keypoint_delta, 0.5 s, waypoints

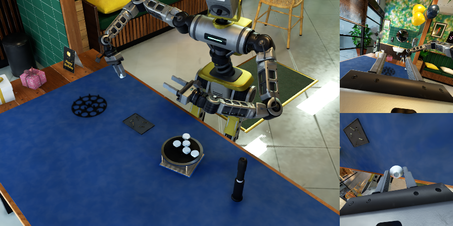R -279 1153 1745, 39 89 -26, -62 46 64, 36. L -8 920 1329, -81 -18 55, 56 0 83, 54. Base. Camera 1280, -1 64 77, 100 1 0

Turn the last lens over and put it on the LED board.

R555456369560396462592432430 L500500500 B500500500
